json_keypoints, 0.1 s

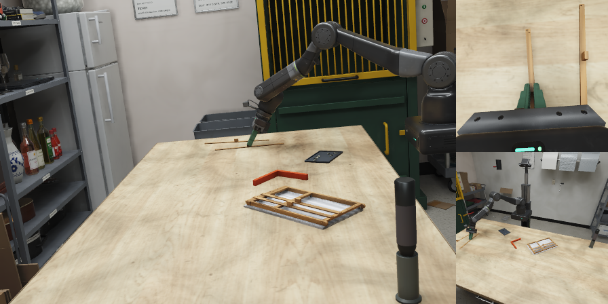R 779 -332 780, 50 3 -86, 5 -100 -1, 7. Base. Camera 592 1990 1312, 12 -96 -24, -99 -10 -11
{"arm": {"points": [719.0, -335.7, 883.3, 778.8, -318.4, 779.9, 780.1, -345.5, 779.6]}, "base": [0.0, 0.0, 0.000]}

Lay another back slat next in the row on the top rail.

{"arm": {"points": [700.0, -335.6, 883.5, 759.6, -318.8, 780.0, 760.9, -345.0, 779.7]}, "base": [0.0, -0.2, 0.000]}
